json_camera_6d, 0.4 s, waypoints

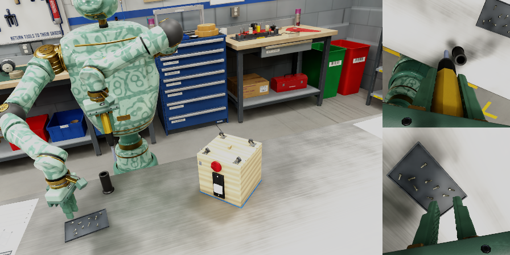R -393 277 907, 9 88 46, -9 47 -88, 21. L -307 5 1009, 8 88 47, -88 28 -38, 28. Base. Camera 730, -9 -88 -46
{"right": {"position": [-0.393, 0.277, 0.907], "rotation": [0.992, -0.036, -0.125, -0.093, 0.472, -0.876], "gripper": 0.021}, "left": {"position": [-0.307, 0.005, 1.009], "rotation": [0.466, 0.379, -0.800, -0.881, 0.284, -0.378], "gripper": 0.028}, "base": [0.000, 0.000, 0.000]}

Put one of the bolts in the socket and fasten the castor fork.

{"right": {"position": [-0.365, 0.291, 0.927], "rotation": [0.738, 0.252, -0.626, -0.669, 0.396, -0.629], "gripper": 0.008}, "left": {"position": [-0.222, -0.036, 0.980], "rotation": [0.401, 0.397, -0.826, -0.912, 0.260, -0.317], "gripper": 0.000}, "base": [0.000, 0.000, 0.000]}
